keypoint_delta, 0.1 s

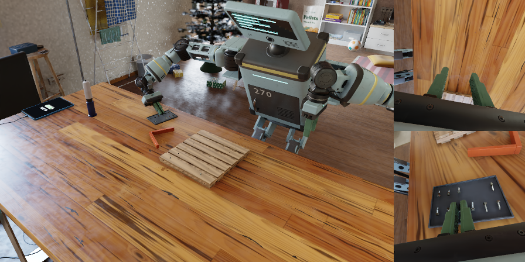R -195 798 1485, 55 58 -61, -74 0 -67, 6. L 402 552 898, 0 100 1, -63 1 -78, 41. Base. Camera 818, 0 53 85, 100 -1 0

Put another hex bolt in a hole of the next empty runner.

R502473495496500497504500504 L500500500500500500500500500 B500500500
